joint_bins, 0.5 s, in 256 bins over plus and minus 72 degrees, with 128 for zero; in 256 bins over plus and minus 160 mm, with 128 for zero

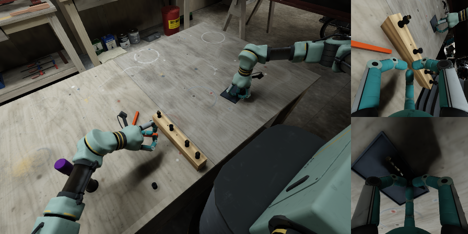R joints 65 58 -82 91 -131 91 66, 484 -385 7, 0 0 -100, -52 85 0, 14, tips 0 -15 132, 13 8 133, -13 8 133. L joints 56 47 -70 93 -83 60 -78, 508 107 94, 5 -81 -59, 4 -59 81, 12, tips 0 14 133, 12 -7 132, -12 -7 132. Torso joints 343. Base. Camera 151 245 661, 51 -35 -78, -61 -79 -5

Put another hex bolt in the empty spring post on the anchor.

127 127 127 126 128 126 123 25 128 128 128 128 128 128 128 128 128 128 128 128 128 128 128 128 21 128 128 128 128 128 128 128 128 128 128 128 128 128
